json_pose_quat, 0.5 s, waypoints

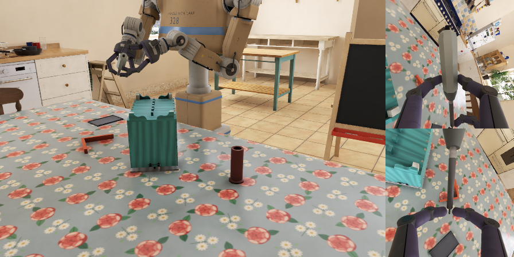R 454 -67 264, 54 13 -83, 71 -60 37, 9, tips 0 -13 130, 0 12 130. L 515 51 332, 87 -38 -32, 9 -52 85, 23, tips 0 21 145, 0 -19 146. Base. Camera 1268 1015 494, -72 -61 -33, -64 77 -1
{"right": {"position": [0.454, -0.067, 0.264], "rotation": [0.072, 0.849, 0.440, 0.283], "gripper": 0.009, "thumb": [0.000, -0.013, 0.130], "index": [0.000, 0.012, 0.130]}, "left": {"position": [0.515, 0.051, 0.332], "rotation": [0.402, 0.763, 0.283, 0.420], "gripper": 0.023, "thumb": [0.000, 0.021, 0.145], "index": [0.000, -0.019, 0.146]}, "base": [0.000, 0.000, 0.000]}

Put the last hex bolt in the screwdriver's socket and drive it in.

{"right": {"position": [0.459, -0.105, 0.268], "rotation": [0.035, 0.890, 0.336, 0.307]}, "left": {"position": [0.515, 0.051, 0.333], "gripper": 0.008, "thumb": [0.000, -0.005, 0.134], "index": [0.000, 0.020, 0.124]}}
